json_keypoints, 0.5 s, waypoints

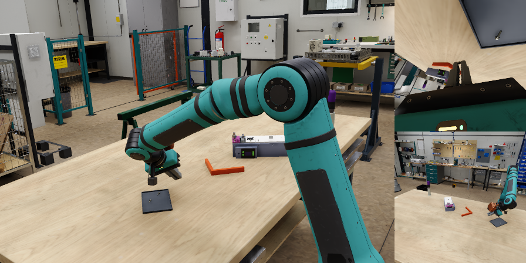R 713 -318 819, -14 -67 -73, 88 25 -40, 6. Base. Camera 75 720 1361, 45 -84 -30, -89 -45 -5
{"arm": {"points": [730.0, -237.5, 906.7, 701.9, -320.9, 824.1, 724.9, -314.4, 813.8]}, "base": [0.0, 0.0, 0.000]}

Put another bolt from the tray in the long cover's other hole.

{"arm": {"points": [681.0, -348.8, 932.6, 661.3, -421.4, 838.6, 668.9, -406.5, 827.6]}, "base": [0.0, 0.1, 0.000]}
